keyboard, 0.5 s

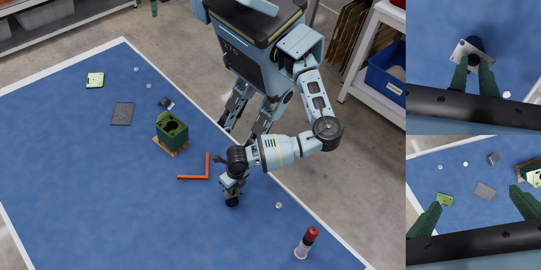R -227 851 1356, 0 100 0, 63 0 -78, 110. L 124 1228 717, 0 100 1, 79 0 62, 19. Base. Camera 1329, 1 78 63, 100 -1 0

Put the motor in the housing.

L> f11
